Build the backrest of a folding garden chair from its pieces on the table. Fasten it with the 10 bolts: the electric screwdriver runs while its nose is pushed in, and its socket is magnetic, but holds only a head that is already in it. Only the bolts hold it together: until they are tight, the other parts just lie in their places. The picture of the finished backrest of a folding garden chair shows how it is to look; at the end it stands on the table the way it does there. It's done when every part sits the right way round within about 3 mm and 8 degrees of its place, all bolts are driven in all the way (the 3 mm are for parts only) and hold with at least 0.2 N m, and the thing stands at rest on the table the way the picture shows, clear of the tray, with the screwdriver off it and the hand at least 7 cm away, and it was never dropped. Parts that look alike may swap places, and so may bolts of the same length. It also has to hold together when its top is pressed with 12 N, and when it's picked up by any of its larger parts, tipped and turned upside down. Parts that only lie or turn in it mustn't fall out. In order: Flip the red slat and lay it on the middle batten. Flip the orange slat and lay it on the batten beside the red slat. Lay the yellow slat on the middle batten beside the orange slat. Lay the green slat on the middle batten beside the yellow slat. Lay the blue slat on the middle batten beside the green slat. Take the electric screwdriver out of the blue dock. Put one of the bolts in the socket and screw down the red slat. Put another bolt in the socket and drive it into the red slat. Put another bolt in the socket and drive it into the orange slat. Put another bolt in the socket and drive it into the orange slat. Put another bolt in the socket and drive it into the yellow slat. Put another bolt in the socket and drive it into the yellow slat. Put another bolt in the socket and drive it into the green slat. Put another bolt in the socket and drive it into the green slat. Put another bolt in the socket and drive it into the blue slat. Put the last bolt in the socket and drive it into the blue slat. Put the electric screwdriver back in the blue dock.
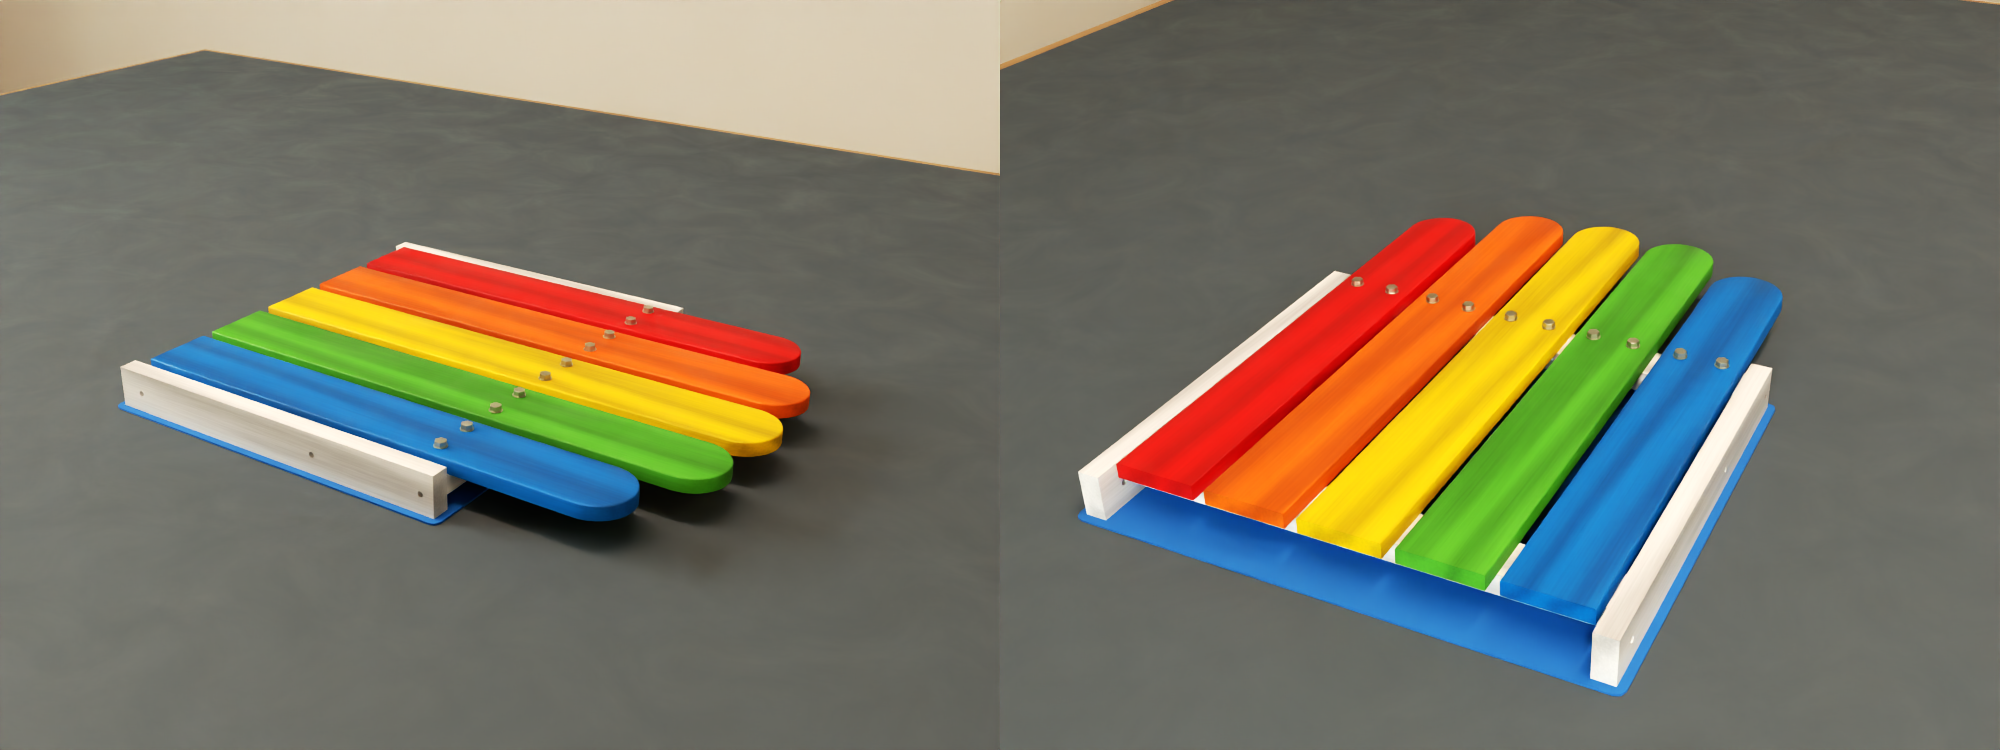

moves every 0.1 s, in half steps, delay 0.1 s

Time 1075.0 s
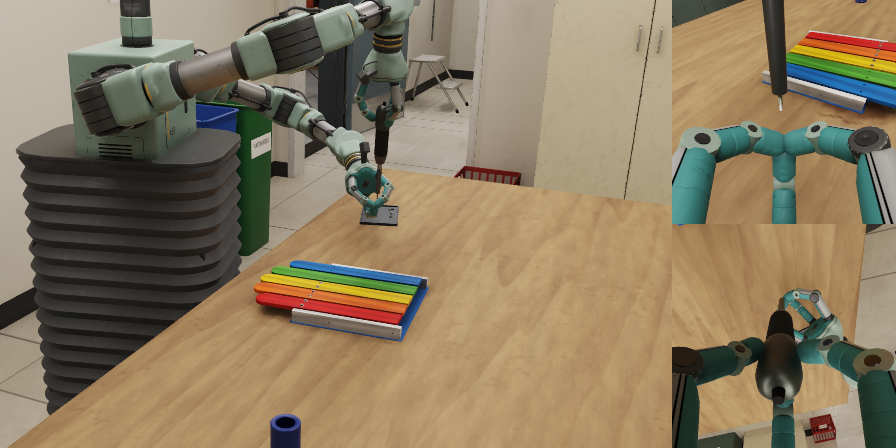C520 R530585660499598521455481587028t500474644i518509643m482510643e484540595 L529640671523534409416460463000t500507633i506497633m493496633e469604777

R491496489500494497500t499516493 L488490516501500506500t500494495i492505493m510506492
R483496476500486497500t499516493 L485486514501500516500t500498498i497501497m504502496
R472498453499472494500t499516493 L481482499500498534500t500510501i508495501m492495500e516462502
R463502434499458492500t499516493 L475478480501496554500t500505501i504497501m497498500
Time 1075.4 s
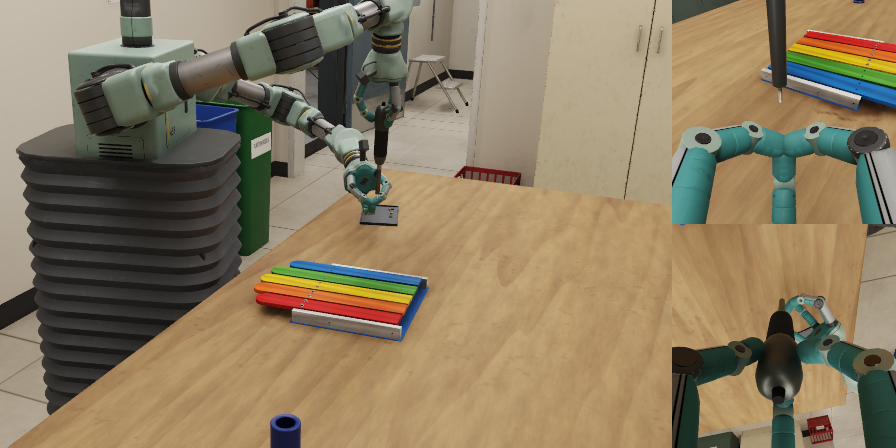C520 R529585658499598521450482585028t500474644i518509643m482510643e484540590 L527639674522536409418455463000t500507632i506497631m493496632e469601779

R451508414498444489500t499516493 L470476449503492578500t500510501i509494501m492495500
R444516399496434488500t499516493 L467478422508488599500t500504500i504498501m497498501
R438522390495428487500t499516493 L464480403514484611500t500510500i509495500m491495500
R437528389495426487500t499516493 L465484394521480618500t500504500i504498500m496498500
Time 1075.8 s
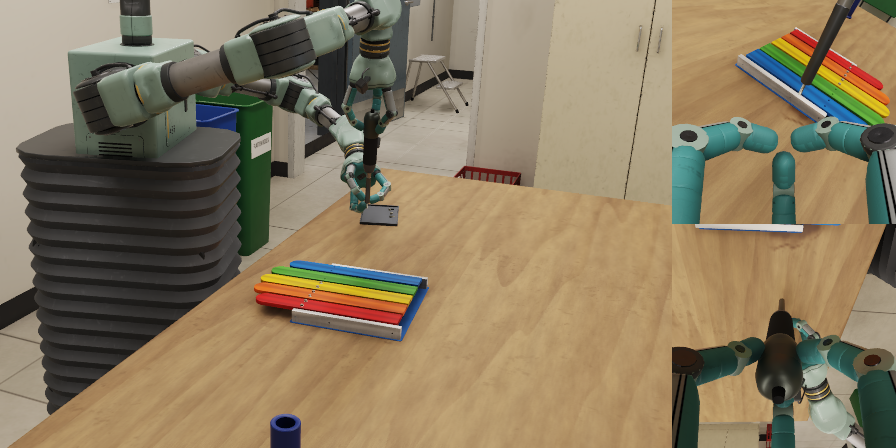C520 R521587642500598519423488563028t500474644i518509643m482510643e478540572 L522636665506545411451423458016t500516633i513492632m487492632e481589771

R433534391496428488500t499516493 L464490391529476621500t500509500i508495500m492496500
R432540395495428489500t499516493 L464498391536472619500t500512501i512493501m488493501
R436546400495432489500t499516493 L462508392540472609500e573456360
R440550408496436492500t499516493 L462514395539474597500t500507501i507496501m493496501
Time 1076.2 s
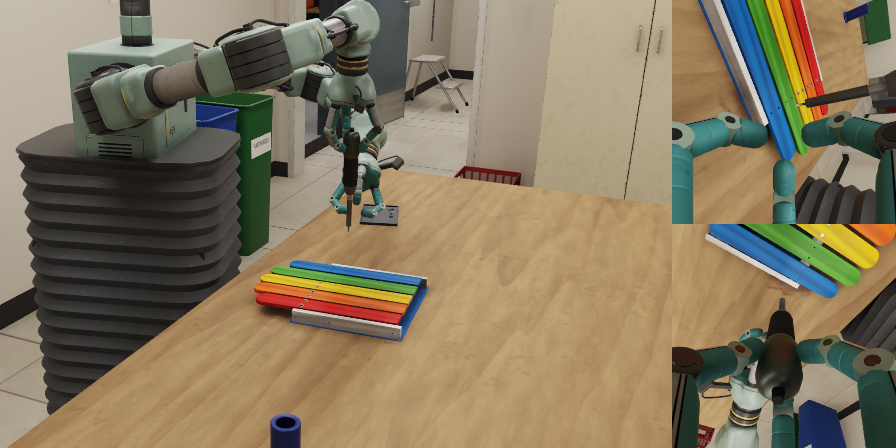C520 R509595623500599516403496523028t500474644i518509643m482510643e469543553 L515635646481555419520421442040t500528633i524486633m476486633e496580749

R451550424497446493500t499516493 L464518403536478577500
R462546439496458495500t499516493 L467518415530482558500
R476538461498472496500t499516493 L470516435521488537500
R485532480498484499500t499516493 L474512450510494520500
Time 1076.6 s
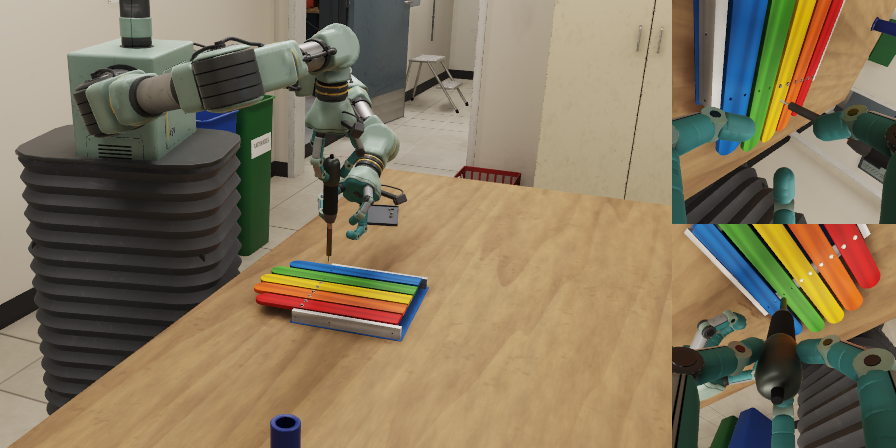C520 R501604609500599514400501491028t500474644i518509643m482510643e461549543 L509639629464559428558454433049t500533634i528484634m472484633e502578729

R493522495t499516493 L480506466504498508500
R498514503t499516493 L485504477
R499504504t499516493 L493502490
Rt499516493
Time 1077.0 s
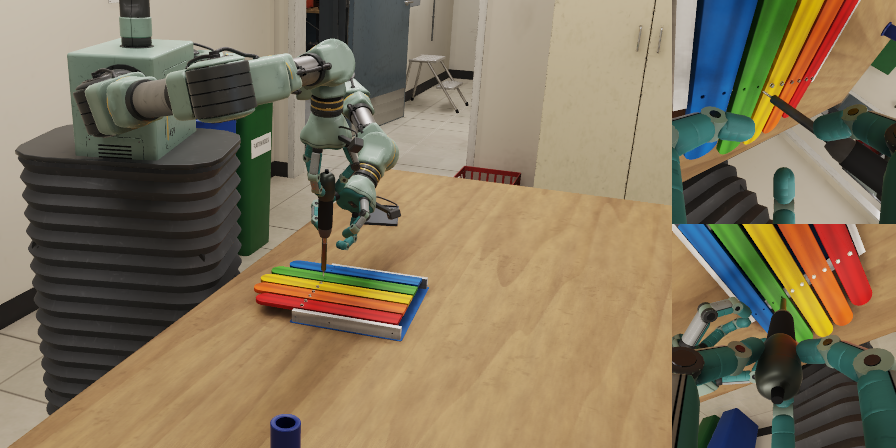C520 R500609607499599514401501487028t500474644i518509643m482510643e461551542 L506641622461559429562460433049t500533634i528484634m472484633e502579724

Rt499516493 L497498500
Rt499516493
Rt499516493
Rt499516493
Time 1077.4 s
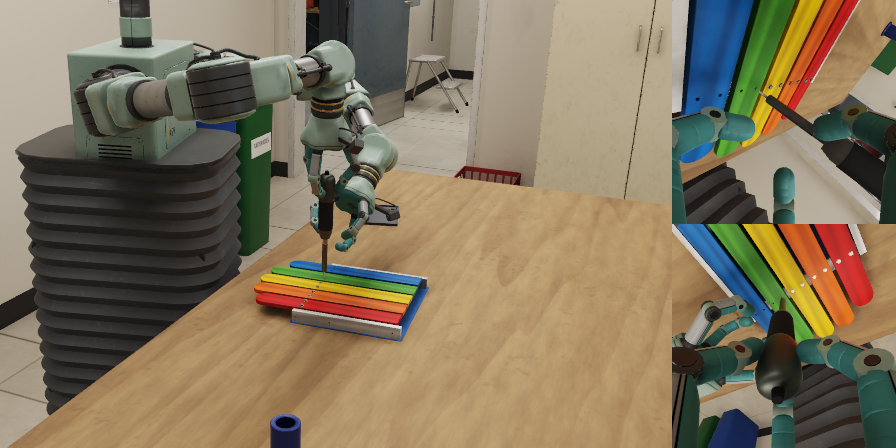C520 R500609607499599514401501487028t500474644i518509643m482510643e461551542 L505641622461559429562460433049t500533634i528484634m472484633e502579724

Rt499516493i487492493
Rt499516493
Rt499516493
Rt499516493
Rt499516493
Rt499516493
Rt499516493
Rt499516493m516488489
Rt499516493
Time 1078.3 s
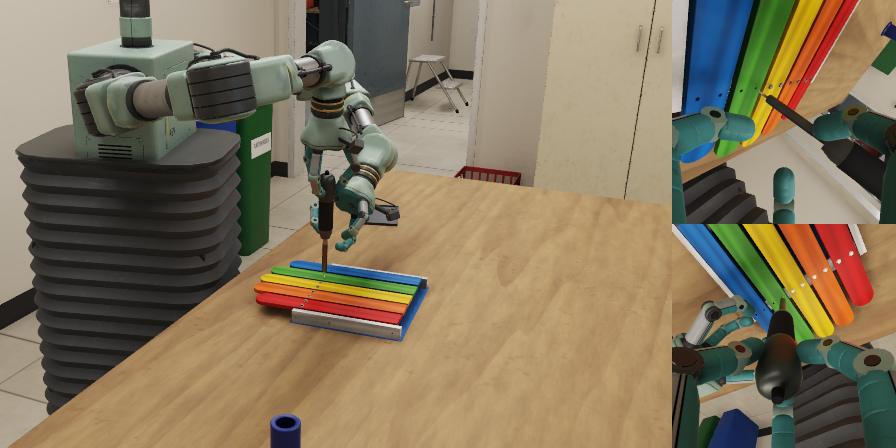C520 R501609607499599514401501487028t500475644i518509643m482510643e461551542 L505641622461559429562460433049t500533634i528484634m472484633e502579724

Rt499516493
Rt499516493
Rt499516493m516488490
Rt499516493
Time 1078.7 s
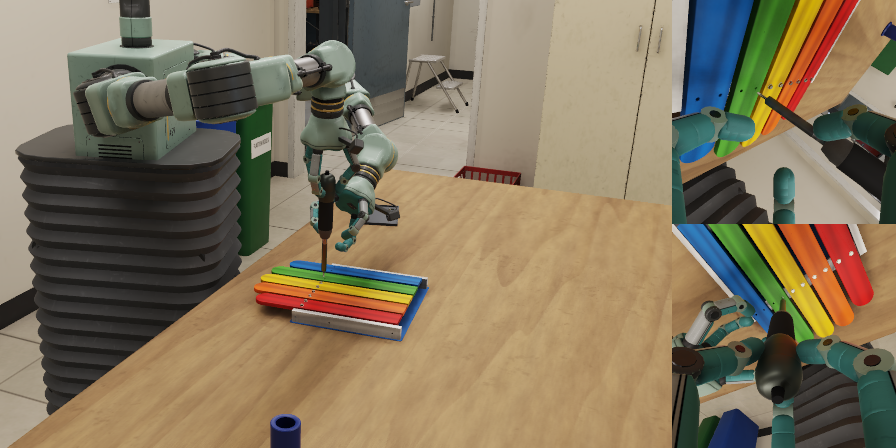C520 R501609607499599514401501487028t500474644i518509643m482510643e461551542 L505641622461559429562460433049t500533634i528484634m472484633e502579724

Rt499516493
Rt499516493
Rt499516493
Rt499516493
Rt499516493
Rt499516493
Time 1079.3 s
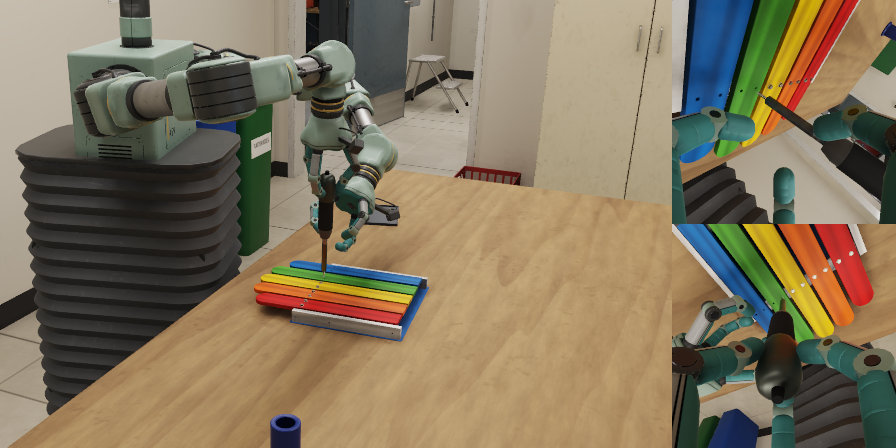C520 R501609607499599514401501487028t500474644i518509643m482510643e461551542 L505641622461559429562460433049t500533634i528484634m472484633e502579724

Rt499516493
Rt499516493
Rt499516493
Rt499516493
Rt499516493
Rt499516493
Rt499516493
Rt499516493
Rt499516493
Rt499516493
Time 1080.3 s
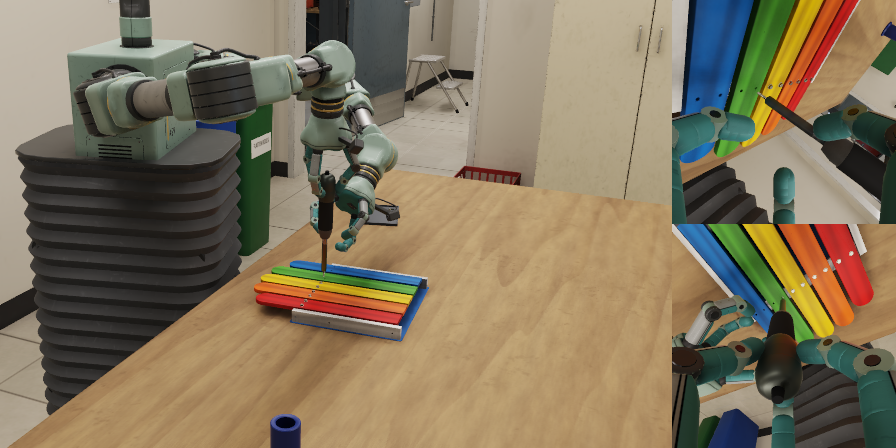C520 R501609607499599514401501487028t500474644i518509643m482510643e461551542 L505641622461559429562460433049t500533634i528484634m472484633e502579724

Rt499516493
Rt499516493i487491493
Rt499516493
Rt499516493
Rt499516493
Rt499516493
Rt499516493
Rt499516493
Rt499516493
Rt499516493
Rt499516493
Rt499516493
Rt499516493
Rt499516493
Rt499516493
Rt499516493
Rt499516493
Rt499516493
Rt499516493
Rt499516493
Rt499516493
Rt499516493
Rt499516493
Rt499516493
Rt499516493
Rt499516493
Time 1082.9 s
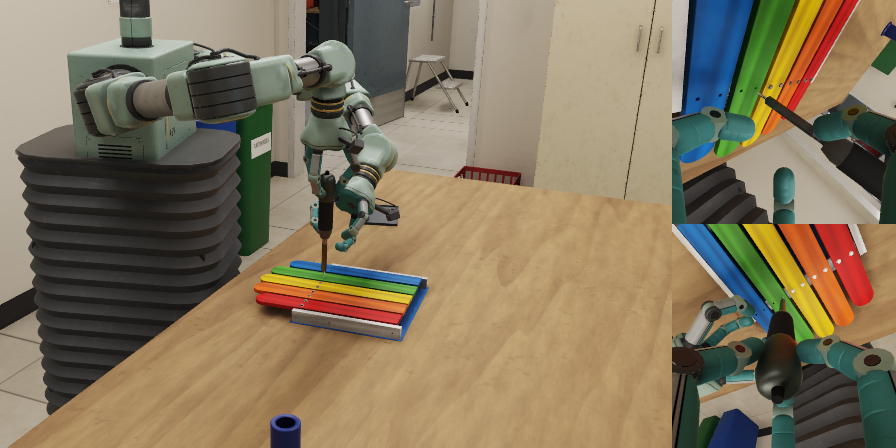C520 R501609607499599514401501487028t500474644i518509643m482510643e461551542 L505641622461559429562460433049t500533634i528484634m472484633e502579724

Rt499516493
Rt499516493
Rt499516493
Rt499516493
Rt499516493i487492493
Rt499516493
Rt499516493
Rt499516493
Rt499516493
Rt499516493
Rt499516493
Rt499516493
Rt499516493
Rt499516493
Rt499516493
Rt499516493
Rt499516493
Rt499516493
Rt499516493m516489490
Rt499516493
Rt499516493
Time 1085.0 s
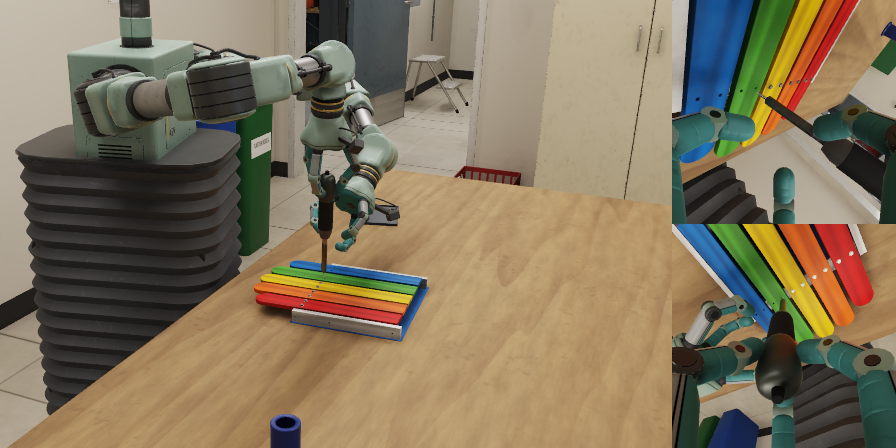C520 R501609607499599514401501487028t500474644i518509643m482510643e461551542 L505641622461559429562460433049t500533634i528484634m472484633e502579724

Rt499516493
R499496502t499516493m516488490
R502498501t499516493
R503500502t499516493
R502502504t499516493
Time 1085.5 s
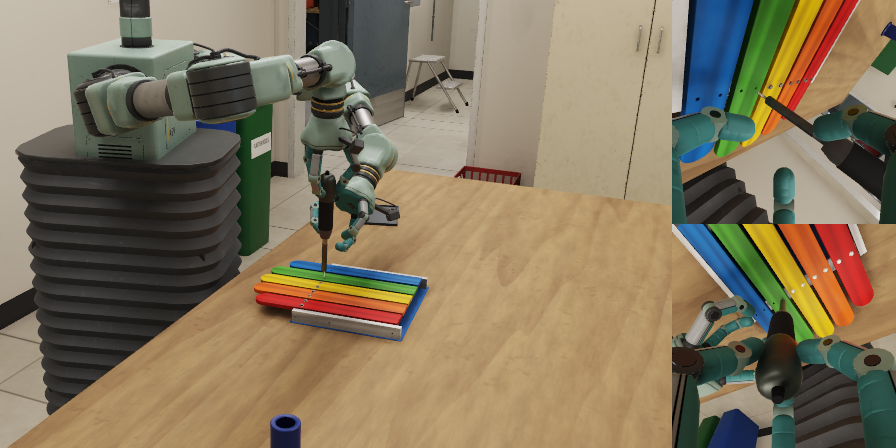C520 R501609607499599514401501487028t500474644i518509643m482510643e461551542 L505641622461559429562460433049t500533634i528484634m472484633e502579724

R499502504t499516493
Rt499516493
Rt499516493
Rt499516493
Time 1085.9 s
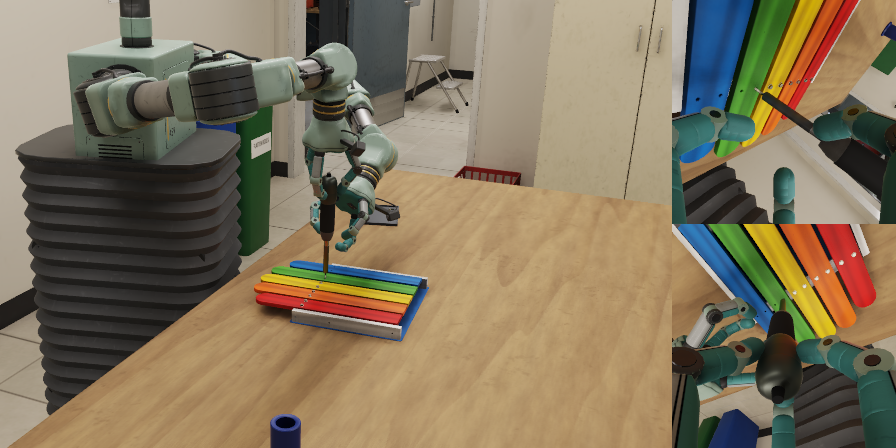C520 R501610608499599514401501487028t500475644i518509643m482510643e462551542 L505641622461559429562460433049t500533634i528484634m472484633e502579724

Rt499516493
Rt499516493
Rt499516493
Rt499516493
Rt499516493
Rt499516493
Rt499516493
Rt499516493
Rt499516493
Rt499516493
Rt499516493
Rt499516493
Rt499516493
Rt499516493
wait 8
Ri486492493
hold
hold
hold
hold
R497498500
hold
R495500497
R493500495
R493500493
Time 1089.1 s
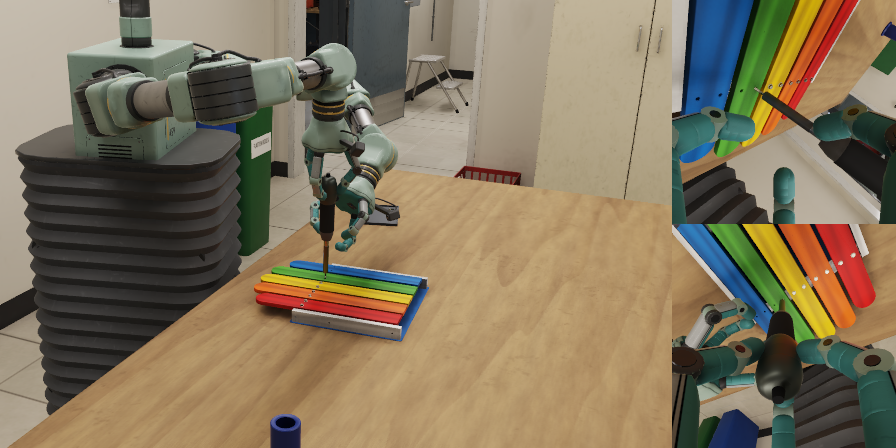C520 R501610607499599514401501487028t500475644i518509643m482510643e461552541 L505641622461559429562460433049t500533634i528484634m472484633e502579724

R493500495
R493498495
R493498495
R493498493t499515493
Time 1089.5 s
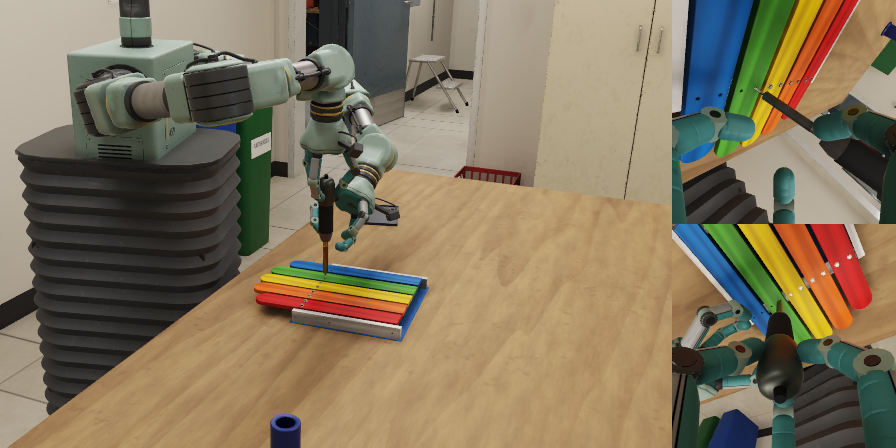C520 R500610606499599514401501487028t500475644i518509644m482510643e460552540 L505641622461559429562460433049t500533634i528484634m472484633e502579724

R493498493t499515494
R492496494t499515494
R492496494t499515494i486491492
Rt499515494
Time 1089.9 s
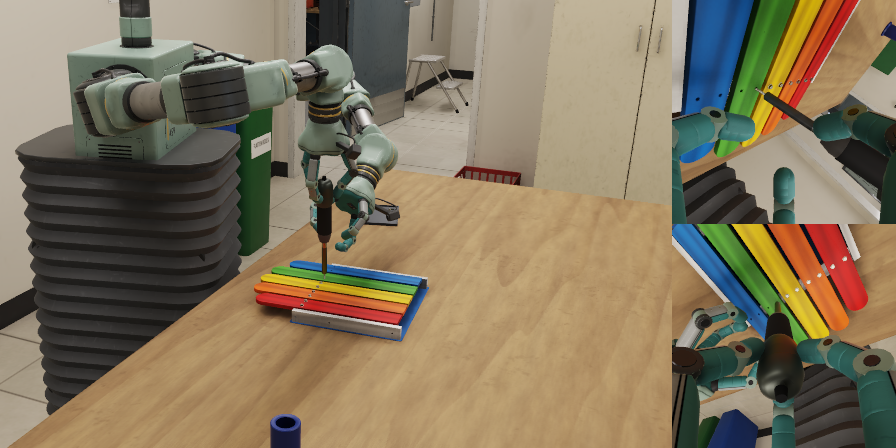C520 R499611604499599514401501487028t500475644i518509644m482510643e458552539 L505641622461559429562460433049t500533634i528484634m472484633e502579724

R494496498
R497496505498498499500
R499498512496498499500
R500498520494500498500
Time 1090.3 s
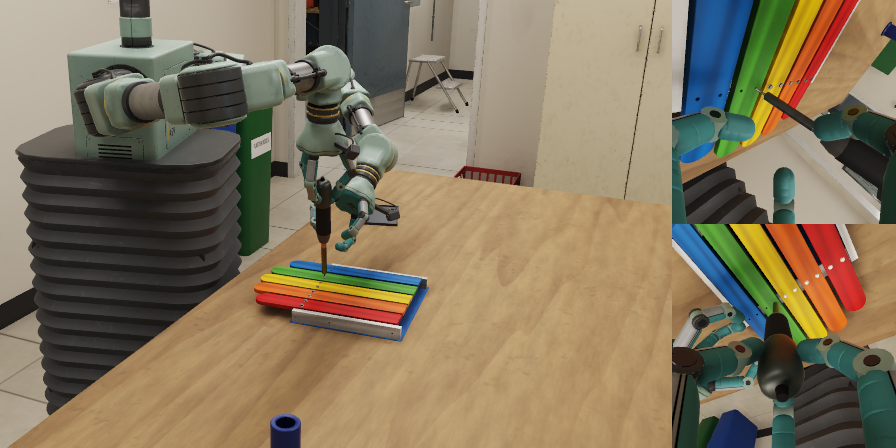C520 R499611604500599513401501486028t500475644i518509644m482510643e459552539 L505641622461559429562460433049t500533634i528484634m472484633e502579724

R501498526491500499500t499515493
R502496528491500499500t499516493i485492491
R502496528488500499500t499516493
R502496528490500497500
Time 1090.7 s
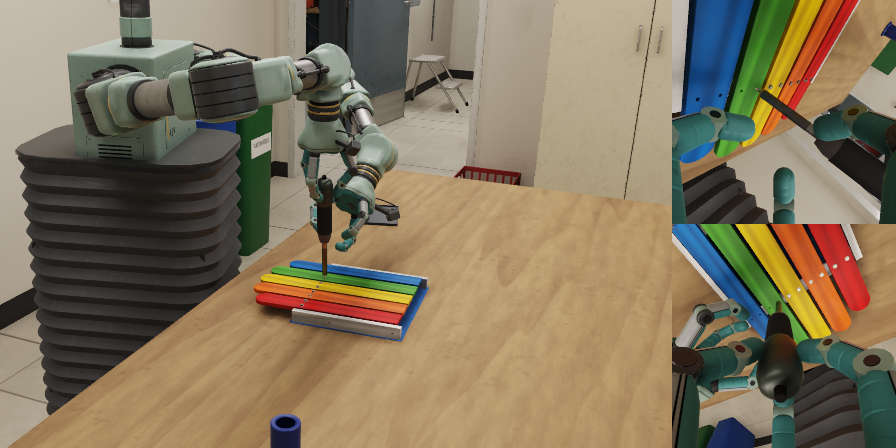C520 R500611608500600508401501486028t500475644i518509643m482510643e463550544 L506641622461559429562460433049t500533634i528484634m472484633e502579724

R502496528491498499500
R501496526491498499500
R500498520t499515493m516488490
R500498514496500499500t499516493i486491492
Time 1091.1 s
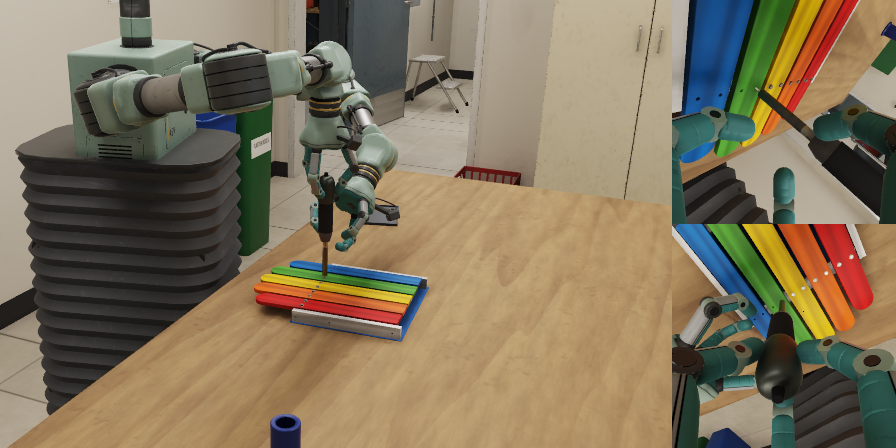C520 R500611613501600502401501485028t500474644i518509643m482509643e467548549 L505641622461559429562460433049t500533634i528484634m472484633e502579724

Rt499516493
R498498503t499516493
Rt499516493
Rt499516493
Rt499516493
Rt499516493m516489490
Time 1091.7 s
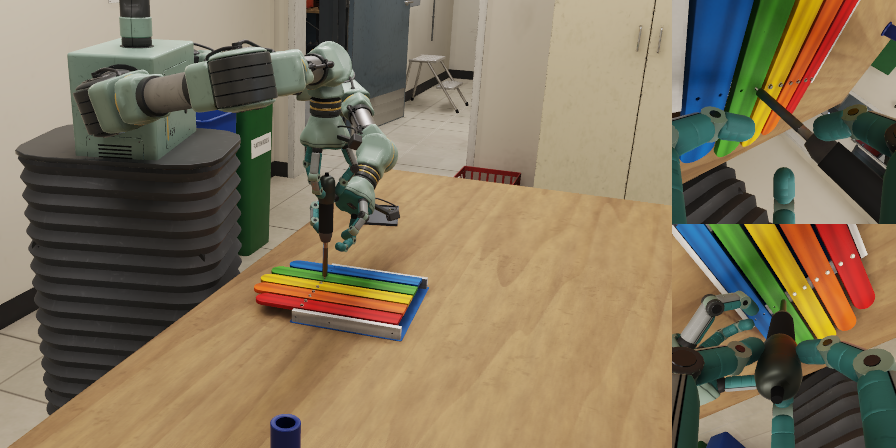C520 R500612613501600502401501485028t500474644i518509643m482509643e468548550 L505641622461559429562460433049t500533634i528484634m472484633e502579724

Rt499516493
Rt499516493e508532499
Rt499516493
Rt499516493
hold
L497494500
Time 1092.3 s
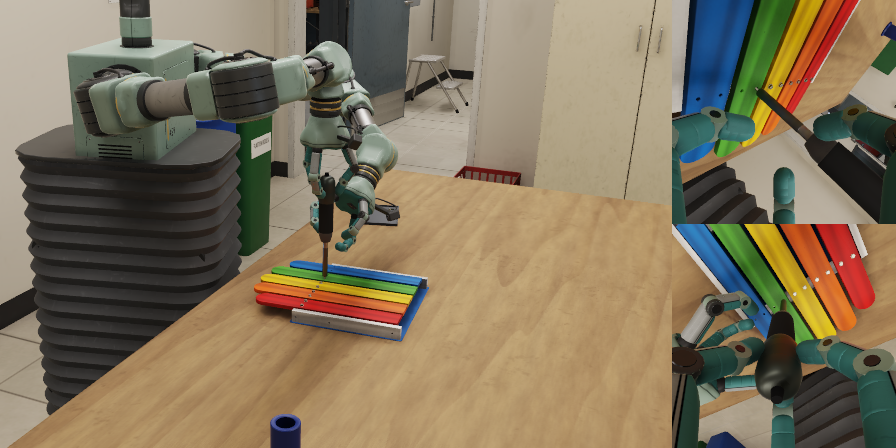C520 R501612613501600502401501485028t500474644i518509643m482509643e469552550 L506641622461559429562460433049t500533634i528484634m472484633e502579724

R496496502497500500500 L495490497
R496498502 L493484493
R498502503497502500500 L489478487
R498506503497502500500 L487472484
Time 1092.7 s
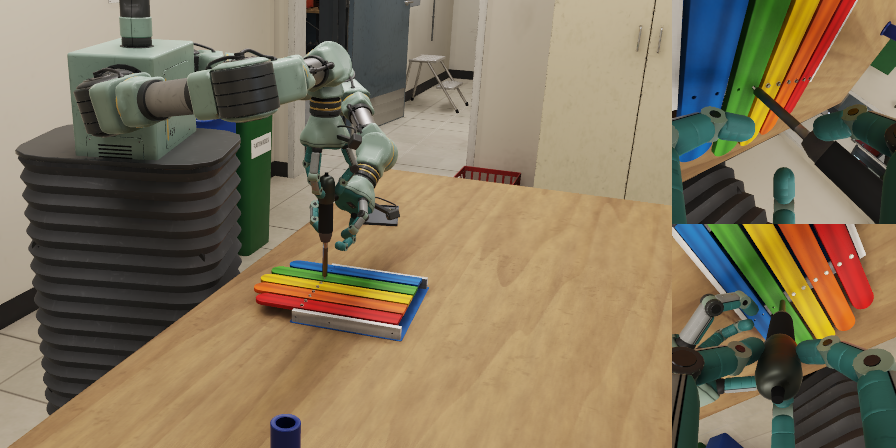C520 R500612613501600501401501485028t500474644i518509643m482509643e469552550 L505640621461559429562460433049t500533634i528484634m472484633e503577723

R496510502t499516493i487491492 L487470481
R497512500t499516493 L488472479
Rt499516493 L490476480
R498510499t499516494 L490482480
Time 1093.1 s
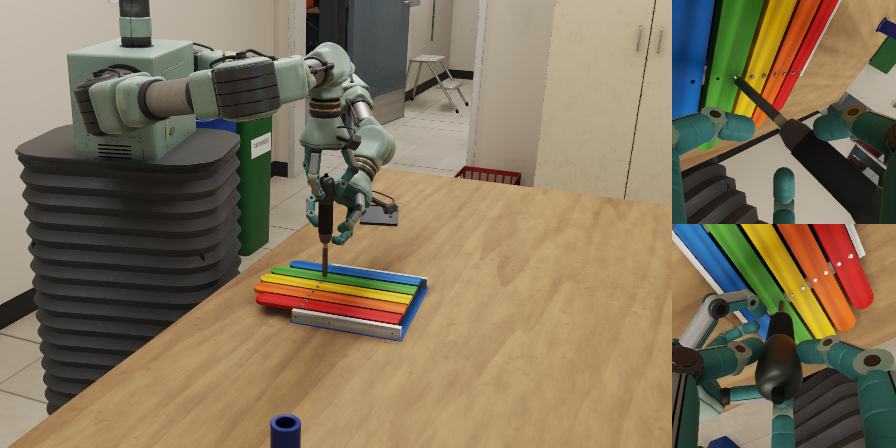C520 R500613614501600500401501486028t500474644i518509643m482510643e469552551 L503635617461559429562460433049t500533634i528484634m472484633e503574721

Rt499516494i487492493 L490490483
Rt499516493 L490496486
Rt499516493
Rt499516493 L495498497
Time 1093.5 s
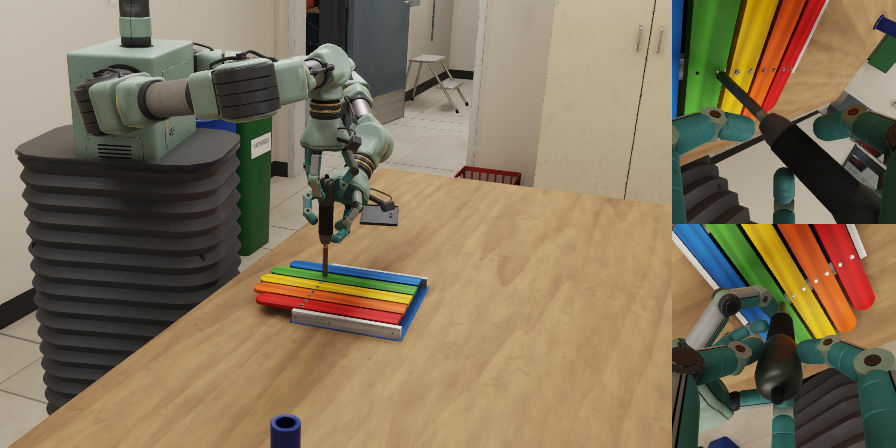C520 R500613613501600500401501486028t500474644i518509643m482510643e469552551 L502634614461559429562460433049t500533634i528484634m472484633e503574718

Rt499516493
Rt499516493 Lt500495499i496502499m504502499
Rt499516493
Rt499516493
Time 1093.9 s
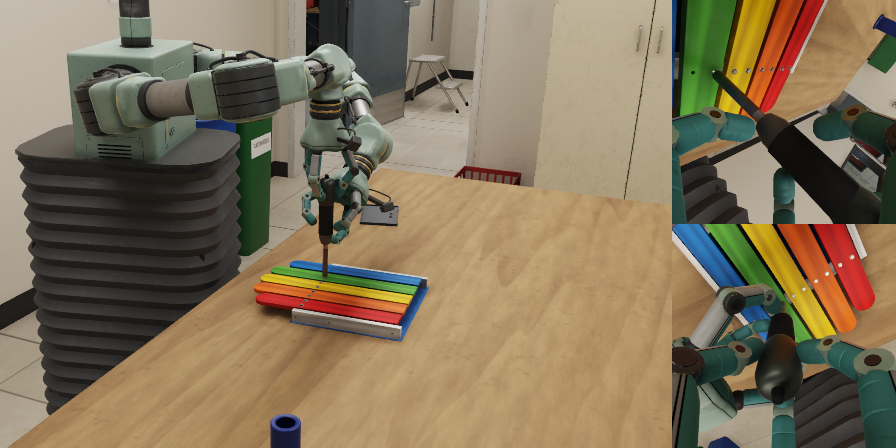C520 R500613613501600500401501486028t500475644i518509643m482510643e469553551 L501634614461559429562460433045t500530633i527484633m474485633e503574718

Rt499516493 Li498502500m502501500
Rt499516493 Lt500499500
Rt499516493 Li499501500
Rt499516493i486492493 Lt500494500i495502500m504503500
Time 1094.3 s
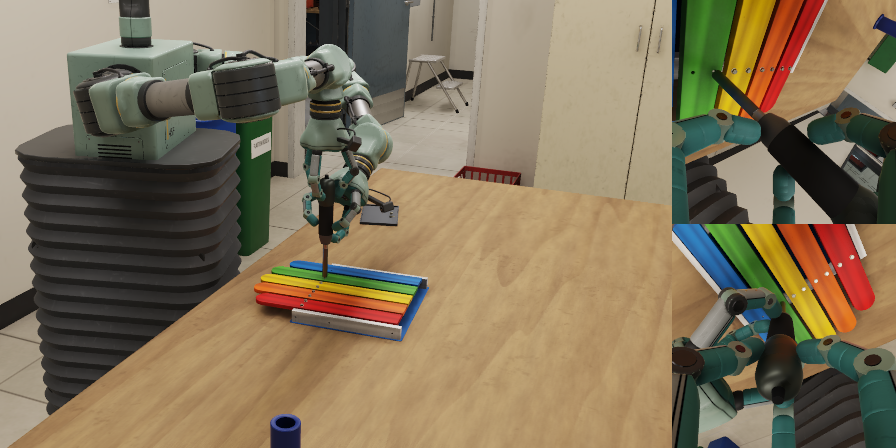C520 R500613613501600500401501486028t500475644i518509643m482510643e469553551 L501634614461559429562460433039t500528633i524487633m476486633e503574718

Rt499516493 Li495502500m505503500
Rt499516493 Li495502500
R497506500t499515493 Lt500499498i497502498m503502498
Rt499515493 Lt500495495i491506493m509506493
